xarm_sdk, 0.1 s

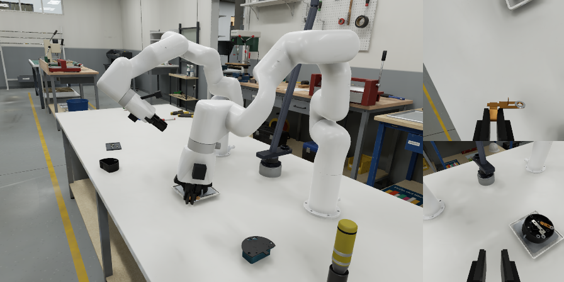R 455 -185 1001, -69 33 -64, 48 88 -6, 18. L 535 218 891, 14 -13 -98, -91 37 -18, 8. Camera 908 894 1305, -52 -80 -30, -84 54 3
right.set_servo_cartesian([455.0, -184.5, 1000.5, -174.7, -49.9, 147.2])
right.set_gripper_position(169)
left.set_servo_cartesian([535.3, 218.1, 891.0, -169.9, -3.7, -112.9])
left.set_gripper_position(72)

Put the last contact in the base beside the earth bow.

right.set_servo_cartesian([448.0, -146.1, 1010.5, -177.9, -50.0, 145.2])
right.set_gripper_position(93)
left.set_servo_cartesian([502.8, 191.4, 921.7, -166.3, -8.6, -100.7])
left.set_gripper_position(0)
